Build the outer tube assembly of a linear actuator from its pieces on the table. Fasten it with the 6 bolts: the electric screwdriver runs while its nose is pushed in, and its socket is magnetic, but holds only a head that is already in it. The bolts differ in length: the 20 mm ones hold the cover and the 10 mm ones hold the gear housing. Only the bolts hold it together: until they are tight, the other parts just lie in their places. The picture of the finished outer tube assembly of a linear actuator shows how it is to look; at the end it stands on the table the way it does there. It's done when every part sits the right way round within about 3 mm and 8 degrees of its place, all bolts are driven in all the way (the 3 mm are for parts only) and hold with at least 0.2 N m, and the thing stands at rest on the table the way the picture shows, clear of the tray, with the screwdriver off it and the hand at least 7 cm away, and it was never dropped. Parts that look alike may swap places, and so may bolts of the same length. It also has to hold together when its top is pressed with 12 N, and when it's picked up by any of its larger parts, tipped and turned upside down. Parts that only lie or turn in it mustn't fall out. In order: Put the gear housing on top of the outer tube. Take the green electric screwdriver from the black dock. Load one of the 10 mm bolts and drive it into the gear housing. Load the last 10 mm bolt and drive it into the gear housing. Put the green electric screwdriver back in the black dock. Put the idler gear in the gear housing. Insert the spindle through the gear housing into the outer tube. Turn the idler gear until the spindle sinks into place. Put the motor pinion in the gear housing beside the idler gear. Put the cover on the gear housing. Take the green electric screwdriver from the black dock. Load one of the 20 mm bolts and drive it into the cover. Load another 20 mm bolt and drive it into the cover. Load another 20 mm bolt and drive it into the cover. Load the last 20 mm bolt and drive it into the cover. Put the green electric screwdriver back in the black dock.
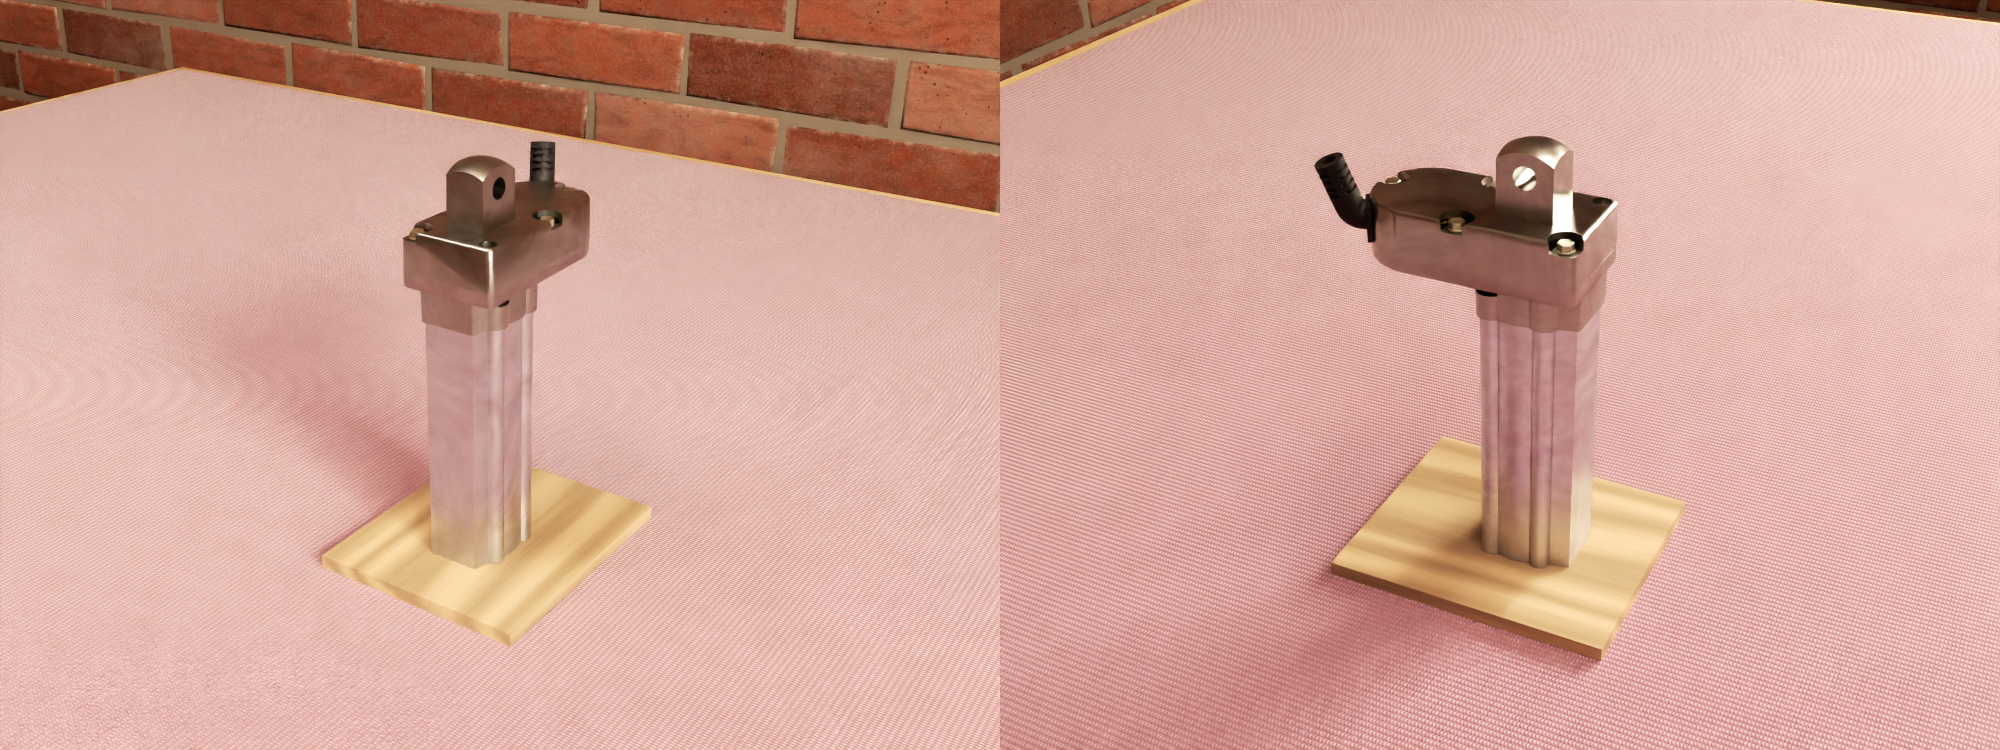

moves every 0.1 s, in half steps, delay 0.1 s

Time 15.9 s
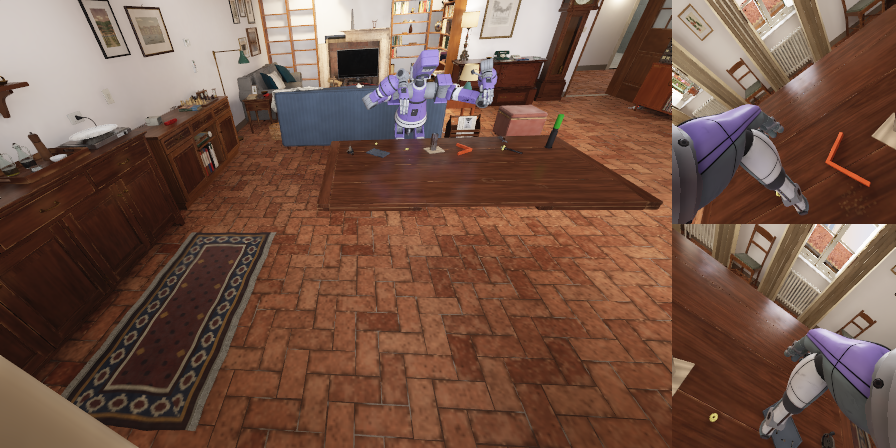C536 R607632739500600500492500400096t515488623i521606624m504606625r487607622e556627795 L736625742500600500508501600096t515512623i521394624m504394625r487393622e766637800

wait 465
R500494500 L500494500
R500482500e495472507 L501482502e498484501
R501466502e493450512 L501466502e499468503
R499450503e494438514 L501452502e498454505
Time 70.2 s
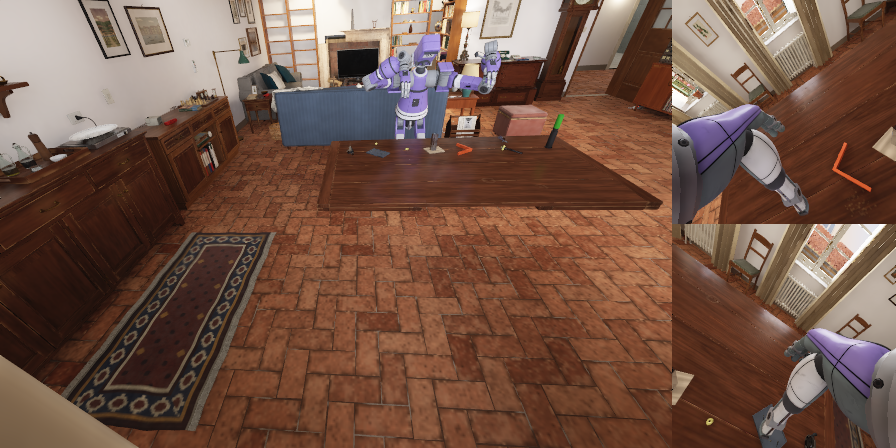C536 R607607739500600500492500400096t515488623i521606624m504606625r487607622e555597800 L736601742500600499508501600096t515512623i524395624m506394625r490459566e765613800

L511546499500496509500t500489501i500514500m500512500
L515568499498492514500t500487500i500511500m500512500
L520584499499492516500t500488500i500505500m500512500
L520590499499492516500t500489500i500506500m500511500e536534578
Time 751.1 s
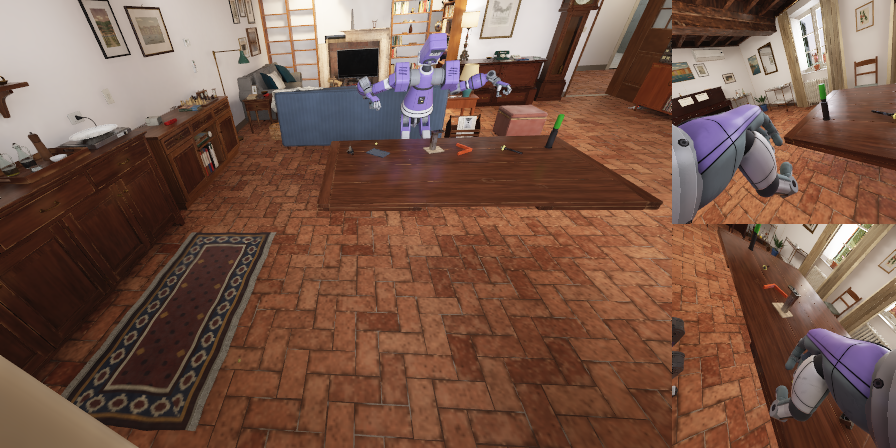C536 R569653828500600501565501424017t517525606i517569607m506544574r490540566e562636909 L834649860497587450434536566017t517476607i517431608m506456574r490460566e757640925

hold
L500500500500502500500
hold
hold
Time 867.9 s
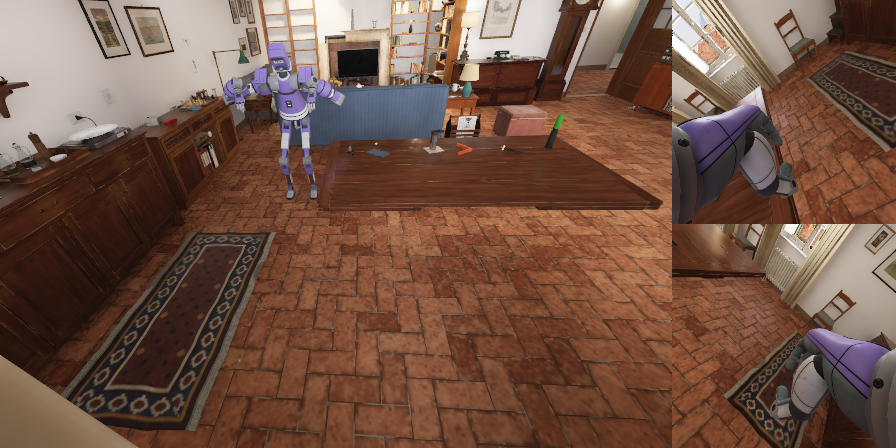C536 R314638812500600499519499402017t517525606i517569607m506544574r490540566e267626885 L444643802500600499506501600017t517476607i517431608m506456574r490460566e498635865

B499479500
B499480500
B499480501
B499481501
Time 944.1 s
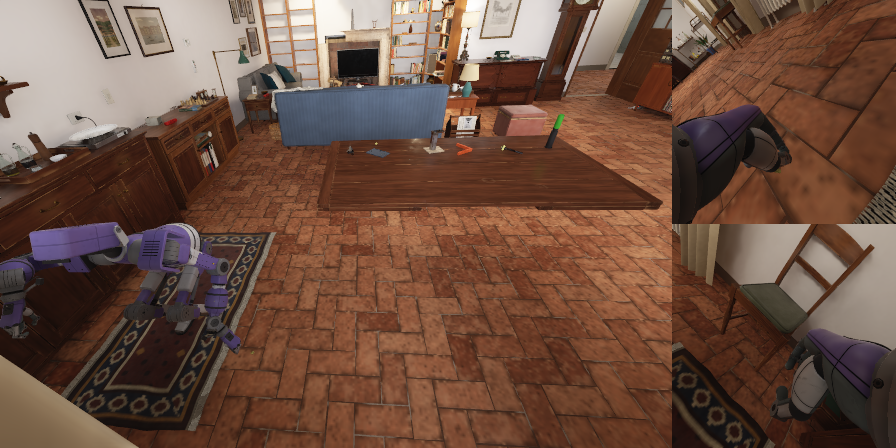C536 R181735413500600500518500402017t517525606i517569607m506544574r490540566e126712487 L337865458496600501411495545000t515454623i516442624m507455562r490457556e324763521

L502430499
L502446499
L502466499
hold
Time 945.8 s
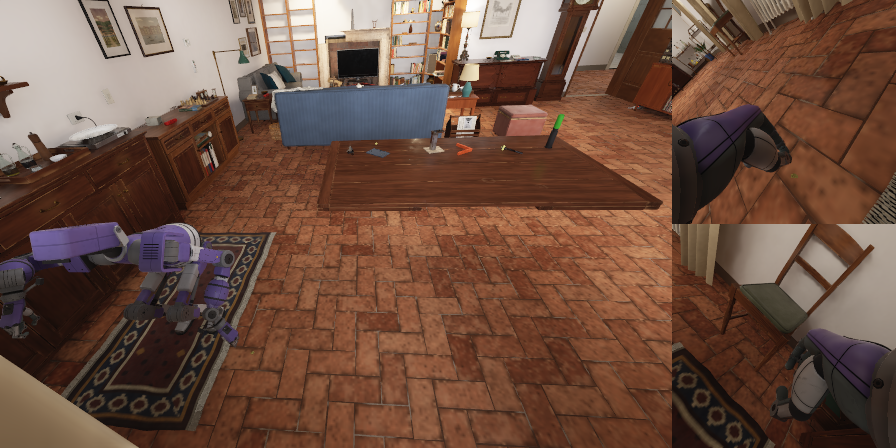C536 R181735413500600500518500402017t517525606i517569607m506544574r490540566e126712487 L339850459497600507413494550000t515454623i516442624m507455562r490457556e331755528

L520492513517516494500e510492502
L524490513521520494500e513492500
L527486514523524493500e517490498
L530482516525528492500e521488498
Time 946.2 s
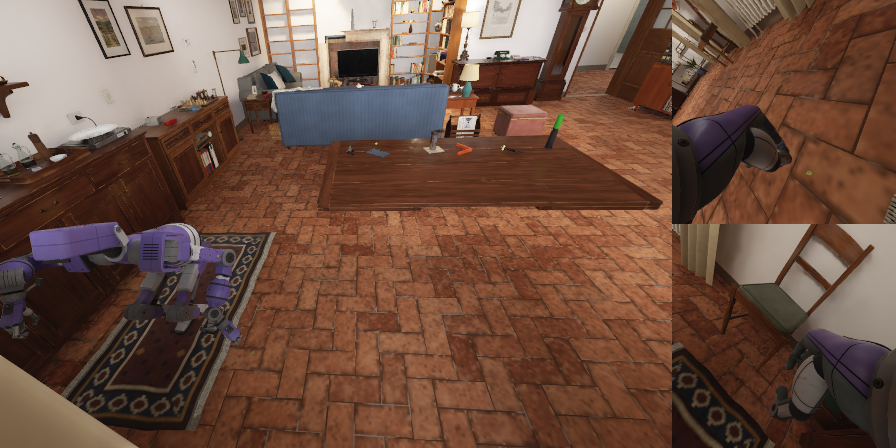C536 R181735413500600500518500402017t517525606i517569607m506544574r490540566e126712487 L344848463504598520420491559000t515454623i516442624m507455562r490457556e333753528

L530482516528530493500e521486498
L532478515530532494500e522486496
L533476517534536492500e525484497
L534472519537540493500e527484496
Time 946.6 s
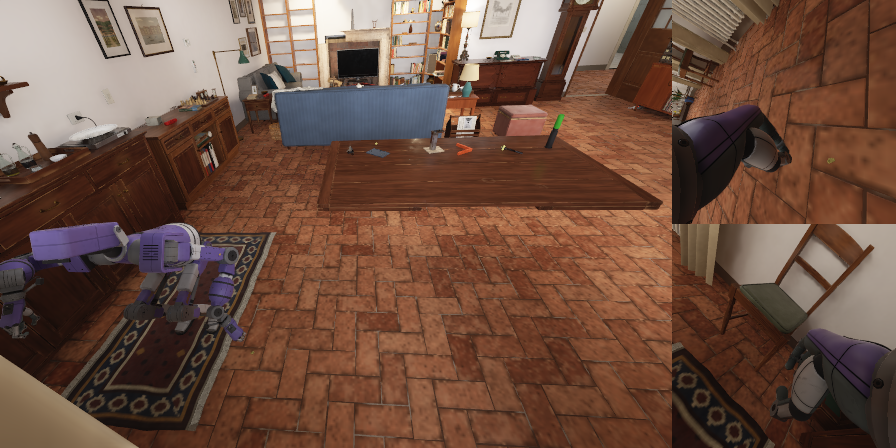C536 R181735413500600500518500402017t517525606i517569607m506544574r490540566e126712487 L351843467515591538435480573000t515454623i516442624m507455562r490457556e338750528

L533468517538544497500e529482495
L532466515539546498500e528480493
L531462514542550499500e530478492
L531460514543552501500e530478489
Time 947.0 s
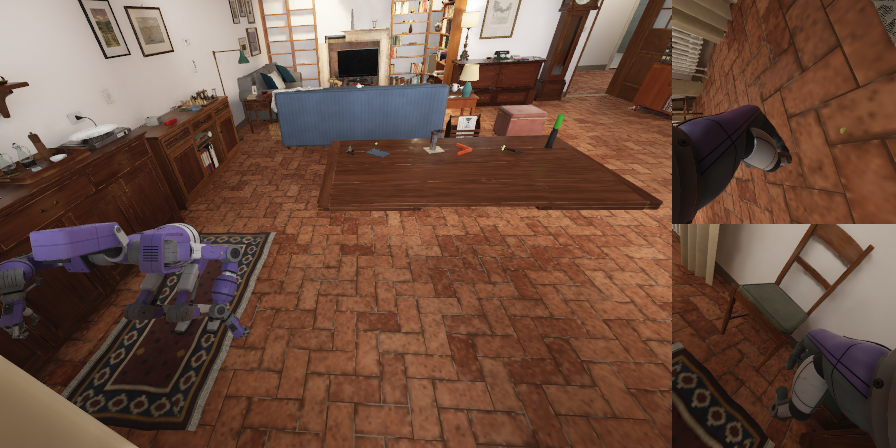C536 R181735413500600500518500402017t517525606i517569607m506544574r490540566e126712487 L358836471533577554460459582000t515454623i516442624m507455562r490457556e344746527

L529458510544556503500e530478489
L528456506545558505500e530478488
L527452505546560506500e530476485
L525450501547564510500e530474485
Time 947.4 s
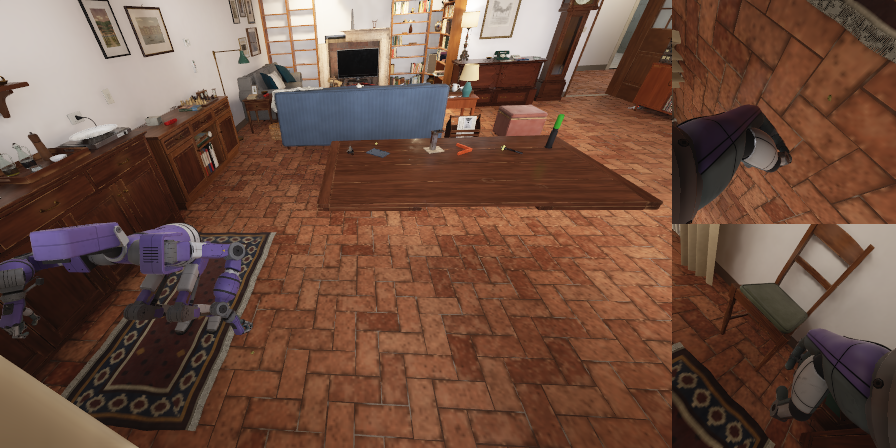C536 R181735413500600500518500402017t517525606i517569607m506544574r490540566e126712487 L366826474555560558495433574000t515454623i516442624m507455562r490457556e350741525

L521452498548566512500e530476483
L519452493546568513500e529476481
L515452490546570515500e529476481
L512452488546572517500e528474480
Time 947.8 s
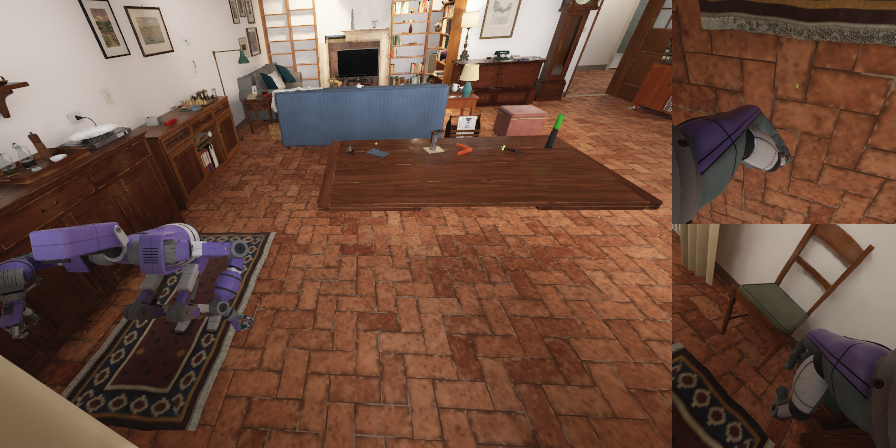C536 R181735413500600500518500402017t517525606i517569607m506544574r490540566e126712487 L370816473574549546527415546000t515454623i516442624m507455562r490457556e356735522

L506456486546572520500e525476479
L503456483545574523500e526476476
L498460483543574523500e524476477
L495462480540572523500e522476476
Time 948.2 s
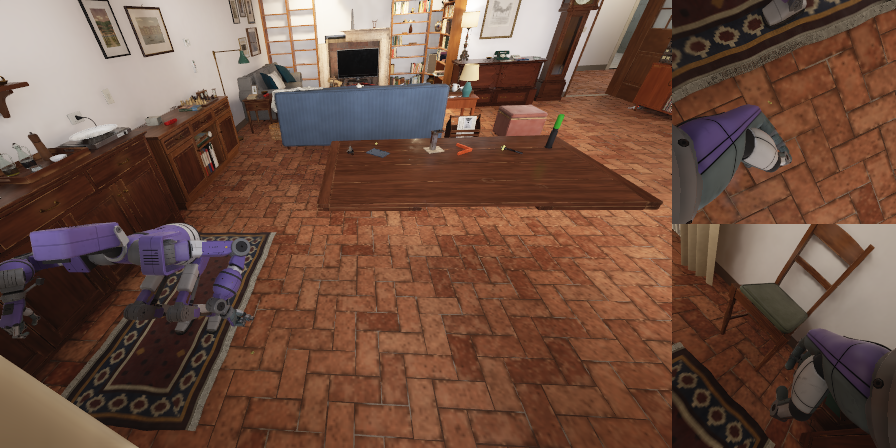C536 R181735413500600500518500402017t517525606i517569607m506544574r490540566e126712487 L372805468584551515553416488000t515454623i516442624m507455562r490457556e362730518

L490466480539572525500e521478474
L487468482540572527500e521478474
L483470484537570526500e519480475
L479472484536570527500e519480475
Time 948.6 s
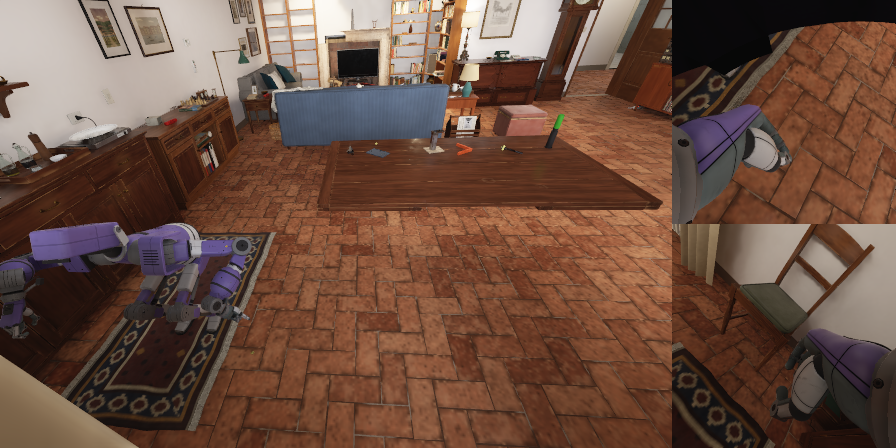C536 R181735413500600500518500402017t517525606i517569607m506544574r490540566e126712487 L369798463574567488547437438000t515454623i516442624m507455562r490457556e367725513

L476476487535568530500e515482477
L475476490532566529500e515480477
L474478493531560527500e514482478
L475480495528556526500
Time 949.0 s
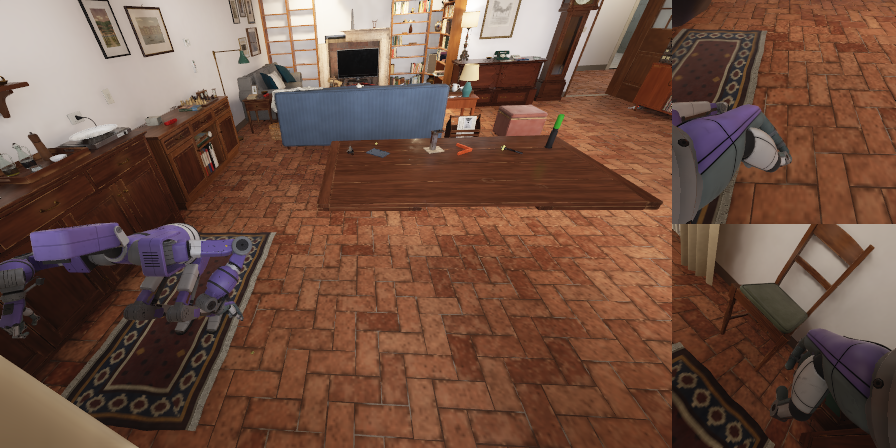C536 R181735413500600500518500402017t517525606i517569607m506544574r490540566e126712487 L363794460548584476518464409000t515454623i516442624m507455562r490457556e370720508

L474480497527552527500e510484479
L475482499526550525500
L476484501522546522500e507490483
L479486502519540520500
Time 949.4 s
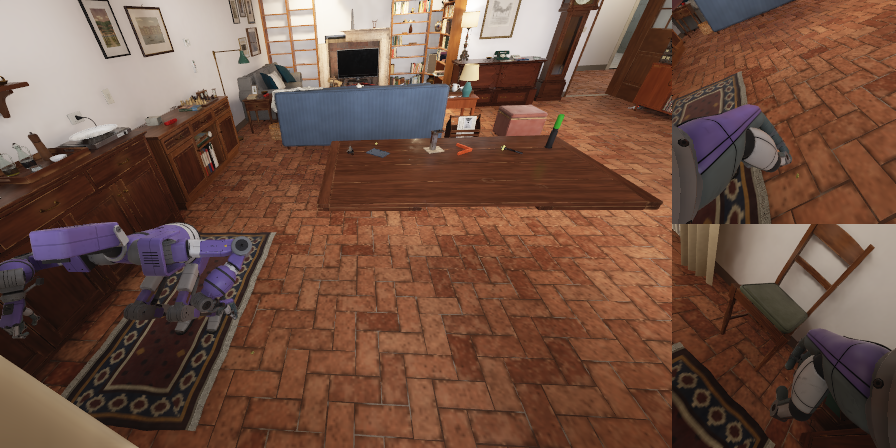C536 R181735413500600500518500402017t517525606i517569607m506544574r490540566e126712487 L356790460522595480486483402000t515454623i516442624m507455562r490457556e373717504

L481486503519536520500
L484488503517530516500
L487490504513524513500
L488492504510520511500
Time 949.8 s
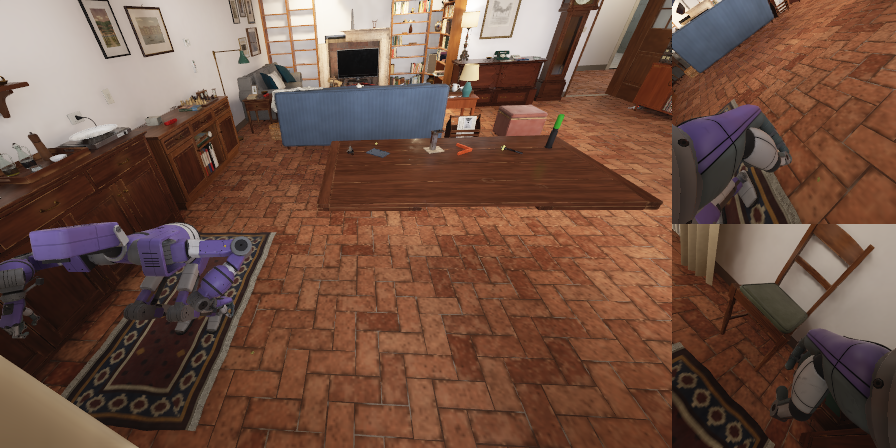C536 R181735413500600500518500402017t517525606i517569607m506544574r490540566e126712487 L352787461505599489464492407000t515454623i516442624m507455562r490457556e374714500

L491494504509516509500
L495496503505510506500
Le499506503
hold
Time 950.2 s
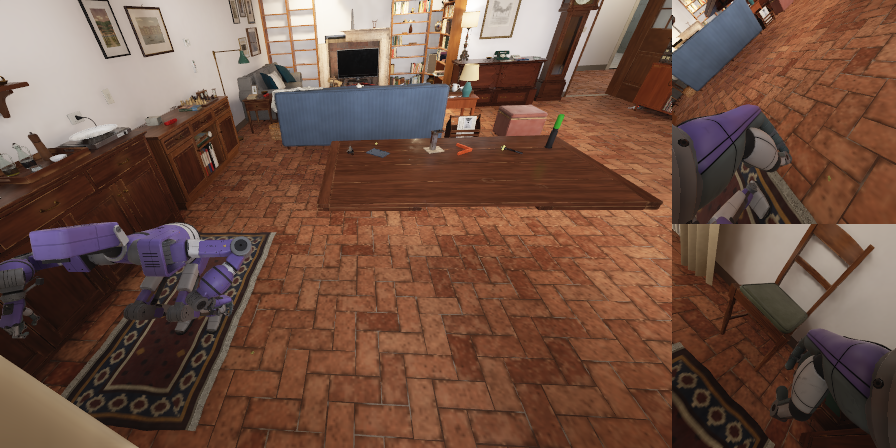C536 R181735413500600500518500402017t517525606i517569607m506544574r490540566e126712487 L350786462498600494455494411000t515454623i516442624m507455562r490457556e374713499

hold
hold
hold
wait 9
L499504498m500500501
